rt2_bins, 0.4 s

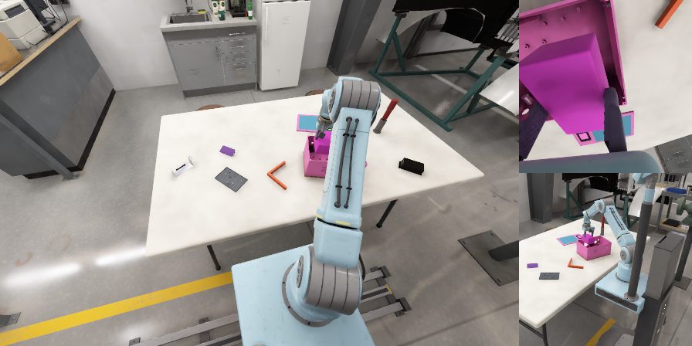R 628 -282 961, 4 7 -100, 35 93 8, 67. Base. Camera 14 165 1564, 61 -16 -78, -25 -97 0

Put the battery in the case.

0 125 133 110 127 128 128 53 128 128 128
